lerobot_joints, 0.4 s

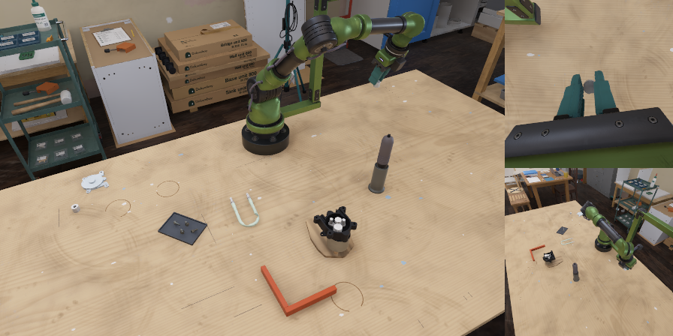R joints -7 43 81 96 -48 96 50, 114 358 206, -39 -2 -92, -20 98 7, 19. Camera 960 -464 783, -70 30 -65, 42 90 -4
{"j1.pos": -7.1, "j2.pos": 42.9, "j3.pos": 81.5, "j4.pos": 95.9, "j5.pos": -48.4, "j6.pos": 95.6, "j7.pos": 49.9, "grip.pos": 21}

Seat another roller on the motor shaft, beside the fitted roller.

{"j1.pos": 3.3, "j2.pos": 41.8, "j3.pos": 82.9, "j4.pos": 98.5, "j5.pos": -50.6, "j6.pos": 100.9, "j7.pos": 38.3, "grip.pos": 10}
